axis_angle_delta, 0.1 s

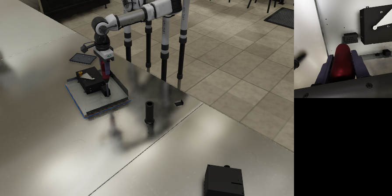R 696 160 183, 0 -2 -100, -33 -94 2, 35. Base. Camera 1422 892 856, -64 -43 -64, -56 83 0

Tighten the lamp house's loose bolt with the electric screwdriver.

position: 0.0 0.0 -0.3; rotation: -0.74 0.68 0.03 0.3; gripper: 2.5
base: 0.0 0.0 0.0
